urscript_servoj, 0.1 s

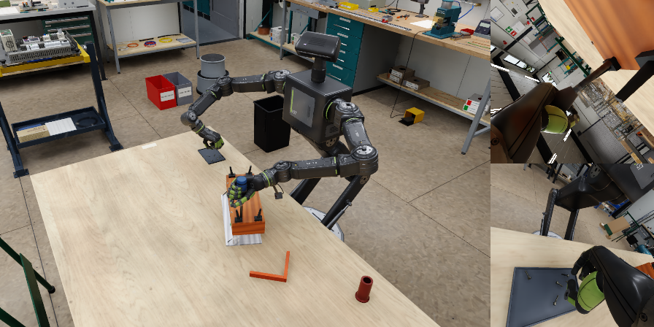R joints 72 51 -87 76 118 -97 -120, 406 -286 44, -6 5 -100, -80 59 8, 1, tips 17 35 106, 18 60 108, 6 43 74, -10 41 66, -22 40 59. L joints 88 60 -101 100 -4 -33 4, 660 327 234, 85 51 -12, -49 86 16, 0, tips 16 -43 124, 17 -53 123, 6 -42 79, -10 -38 76, -23 -36 73. Torso joints 369. Base. Camera 1193 1204 1103, -45 -69 -56, -84 54 2
servoj([1.2588, 0.8873, -1.5199, 1.3315, 2.0561, -1.6934, -2.0900]) # right
rq_move(251) # right
set_thumb([0.017, 0.035, 0.106]) # right
set_index([0.018, 0.060, 0.108]) # right
set_middle([0.006, 0.043, 0.074]) # right
set_ring([-0.010, 0.041, 0.066]) # right
set_little([-0.022, 0.040, 0.059]) # right
servoj([1.5291, 1.0528, -1.7660, 1.7437, -0.0656, -0.5711, 0.0708]) # left
rq_move(255) # left
set_thumb([0.016, -0.043, 0.124]) # left
set_index([0.017, -0.053, 0.123]) # left
set_middle([0.006, -0.042, 0.079]) # left
set_ring([-0.010, -0.038, 0.076]) # left
set_little([-0.023, -0.036, 0.073]) # left
set_torso([0.369])
set_base([0.000, 0.000, 0.0000])

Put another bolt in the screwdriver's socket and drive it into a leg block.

servoj([1.2589, 0.8867, -1.5199, 1.3304, 2.0562, -1.6938, -2.0901]) # right
rq_move(252) # right
set_index([0.018, 0.059, 0.108]) # right
servoj([1.5164, 1.0514, -1.7620, 1.7443, -0.0831, -0.5748, 0.0819]) # left
set_thumb([0.017, -0.056, 0.119]) # left
set_index([0.019, -0.041, 0.118]) # left
set_middle([0.006, -0.043, 0.074]) # left
set_ring([-0.010, -0.041, 0.066]) # left
set_little([-0.021, -0.039, 0.060]) # left
set_base([0.000, 0.000, 0.0001])
